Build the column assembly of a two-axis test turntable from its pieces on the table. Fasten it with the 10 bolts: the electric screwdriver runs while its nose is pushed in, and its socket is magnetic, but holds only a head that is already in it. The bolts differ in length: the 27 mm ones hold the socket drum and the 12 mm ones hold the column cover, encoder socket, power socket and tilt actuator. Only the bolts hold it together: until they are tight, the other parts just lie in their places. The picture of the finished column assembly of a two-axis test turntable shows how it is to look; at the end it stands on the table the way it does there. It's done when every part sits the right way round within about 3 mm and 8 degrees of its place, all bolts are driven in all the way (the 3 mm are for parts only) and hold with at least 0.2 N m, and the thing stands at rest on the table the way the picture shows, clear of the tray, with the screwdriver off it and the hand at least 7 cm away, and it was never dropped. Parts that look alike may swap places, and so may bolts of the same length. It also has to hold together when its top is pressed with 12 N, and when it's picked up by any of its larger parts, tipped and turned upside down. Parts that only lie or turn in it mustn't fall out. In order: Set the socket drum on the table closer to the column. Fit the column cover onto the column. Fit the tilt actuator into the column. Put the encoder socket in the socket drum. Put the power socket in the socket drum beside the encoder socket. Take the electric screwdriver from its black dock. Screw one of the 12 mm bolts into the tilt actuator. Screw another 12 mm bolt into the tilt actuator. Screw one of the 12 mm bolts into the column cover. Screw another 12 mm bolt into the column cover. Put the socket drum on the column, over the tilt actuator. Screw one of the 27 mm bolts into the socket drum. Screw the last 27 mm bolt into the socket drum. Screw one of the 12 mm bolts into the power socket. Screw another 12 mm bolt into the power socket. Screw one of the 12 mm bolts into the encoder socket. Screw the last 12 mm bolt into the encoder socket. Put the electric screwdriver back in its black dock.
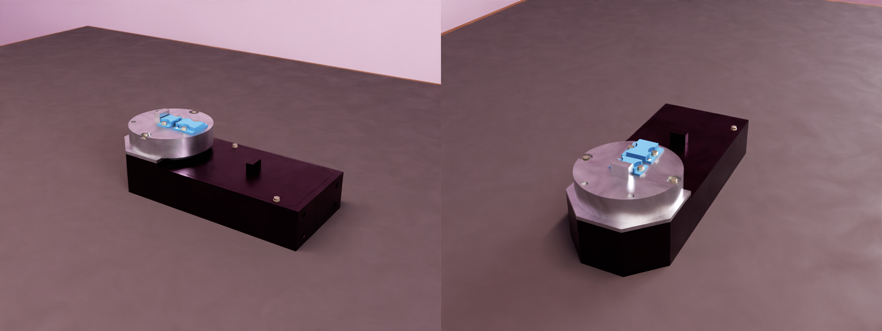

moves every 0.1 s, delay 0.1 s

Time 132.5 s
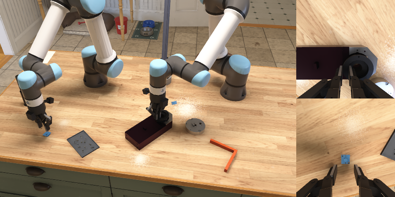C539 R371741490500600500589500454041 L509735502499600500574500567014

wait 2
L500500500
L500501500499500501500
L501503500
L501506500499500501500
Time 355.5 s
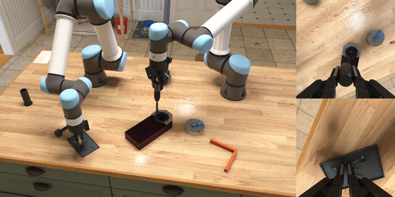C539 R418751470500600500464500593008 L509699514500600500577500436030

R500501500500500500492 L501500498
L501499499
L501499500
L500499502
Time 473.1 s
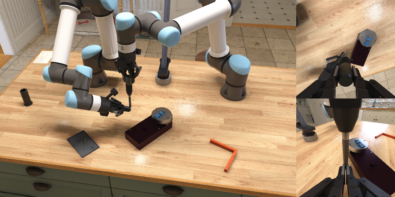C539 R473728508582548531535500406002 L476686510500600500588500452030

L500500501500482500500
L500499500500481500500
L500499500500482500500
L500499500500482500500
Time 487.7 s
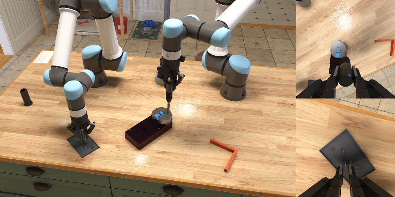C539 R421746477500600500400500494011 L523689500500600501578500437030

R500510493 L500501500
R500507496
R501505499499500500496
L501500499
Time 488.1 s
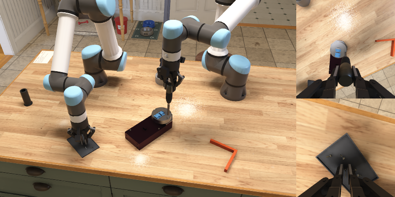C539 R421750475500600501400500493011 L523689499500600501578500437030

R501500500
R502499499 L501500500
R503499498
R504499498 L500500502
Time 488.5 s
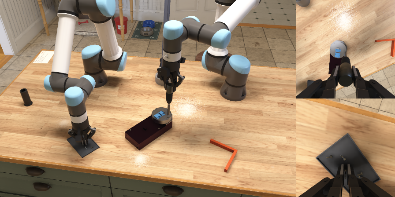C539 R422751474500600500400500493007 L523690499500600501578500437030

R504500499500500500504
L499499500
R501500500500500500503 L499499499
R500496501 L500500498
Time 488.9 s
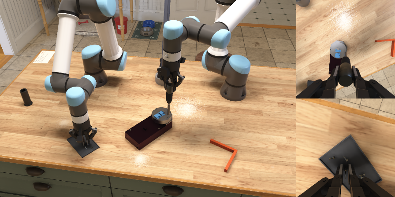C539 R423751474500600500400500493010 L523690500500600500578500437030

R500493503 L501500498
R499492507 L501499500
R499492510
R499494510 L500499502
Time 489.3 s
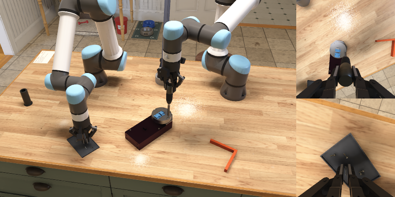C539 R423748476500600500400500493009 L523690499500600501578501437030

R499496507 L499499502
L498499500
R500499501 L498499498
L500499499
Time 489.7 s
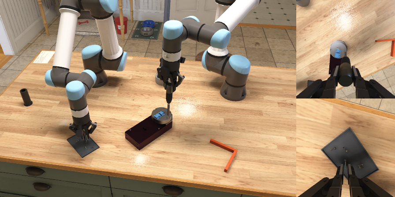C539 R423746479500600500400500493009 L523690500500600500578500437030

L502500501
L502500501
hold
hold
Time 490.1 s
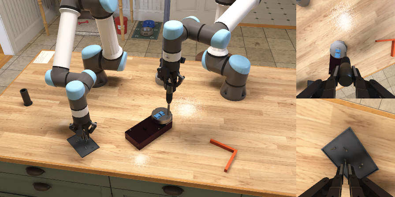C539 R423746479500600500400500493009 L523690500500600501578500437030

hold
hold
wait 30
R500501500 L500500500
R500504500 L500502500
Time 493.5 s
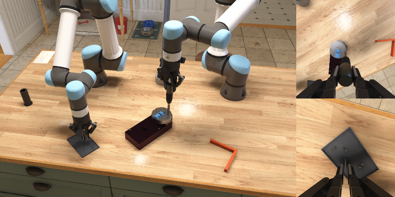C539 R423746479500600500400500493009 L523690499500600501578500437030

R499508500 L500504501
R499509500500501500500 L500505501
R500509501 L500505500
R500507501 L500506500
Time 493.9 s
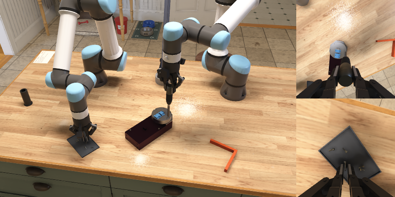C539 R423749479500600500400500494009 L523692500500600500578500437030

R500506501 L500506500
L500505500
R500502501500500500491 L500504499
L500504499
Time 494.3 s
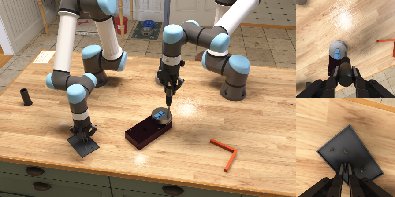C539 R423751479500600500400500494009 L523695500500600500578500437030

L500505500
L500505500
R501501500 L501505500
L501505500
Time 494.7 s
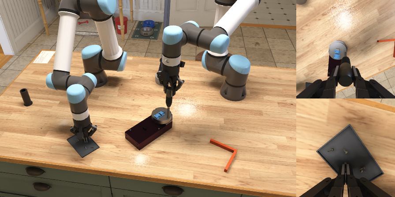C539 R423751479500600500400500494002 L523695499500600501578500437030

R500501501
R499497501
R499492500
R500488500
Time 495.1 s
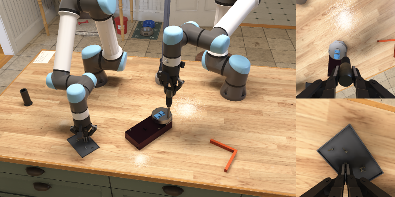C539 R423750479500600500400500494002 L523696499500600501578501437030

R501488501 L500504501
R501492500
R500498500501500500500 L499505500
hold
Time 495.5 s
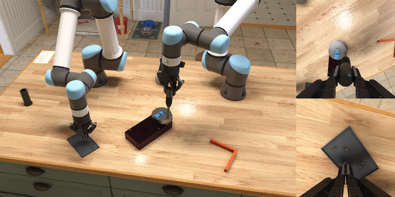C539 R423746479500600500400500494002 L523696499500600501578500437030

hold
hold
hold
L501504500
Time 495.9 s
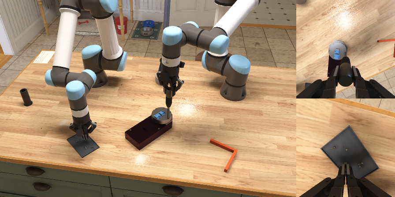C539 R423746479500600501400500494002 L523696499501600501578500437030

hold
hold
hold
hold
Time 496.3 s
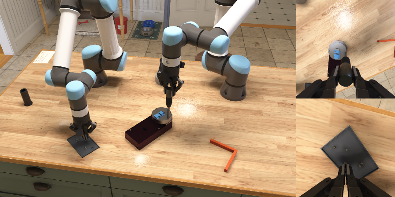C539 R423746479500600501400500494002 L523696499500600501578500437030

L500504500
hold
L500505499
hold
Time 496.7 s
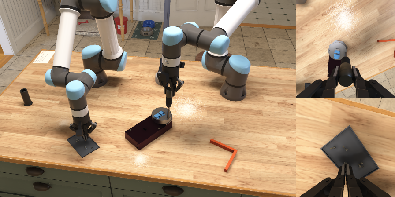C539 R423746479500600501400500494002 L523696499500600501578500437030

L500504500
L500504501
hold
hold
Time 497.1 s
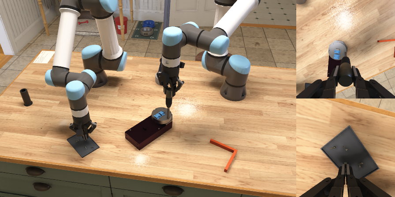C539 R423746479500600501400500494002 L523696499501600501578500437030

L500505500
hold
L501505501
hold
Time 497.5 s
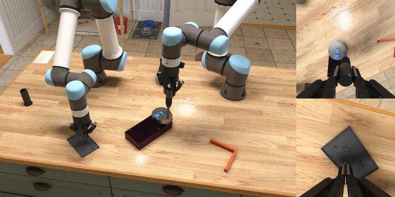C539 R423746479500600501400500494002 L523696499501600501578500437030

L500505500
hold
hold
hold
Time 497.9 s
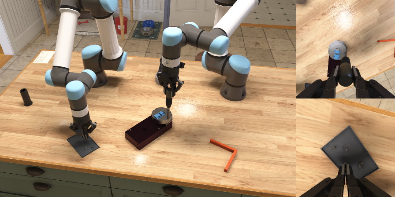C539 R423746479500600501400500494002 L523696499501600501578500437030

hold
hold
hold
hold
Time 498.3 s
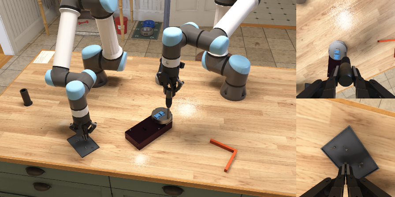C539 R423746479500600501400500494002 L523697499501600501578500437030

hold
hold
hold
hold
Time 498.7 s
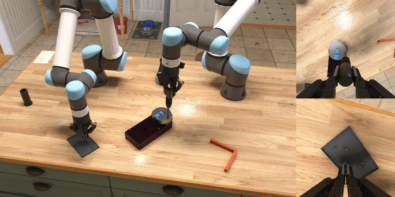C539 R423746479500600501400500494002 L523697499501600501578500437030

hold
hold
hold
hold
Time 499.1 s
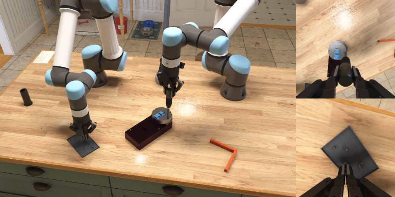C539 R423746479500600501400500494002 L523697499501600501578500437030

hold
hold
hold
hold
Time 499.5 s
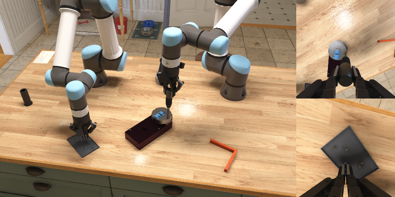C539 R423746479500600501400500494002 L523697499501600501578500437030

hold
hold
hold
hold
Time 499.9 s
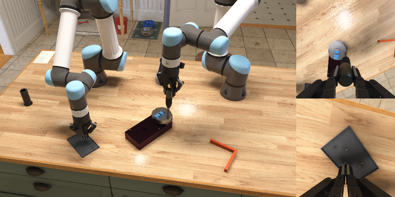C539 R423746479500600501400500494002 L523697499501600501578500437030

hold
hold
hold
hold
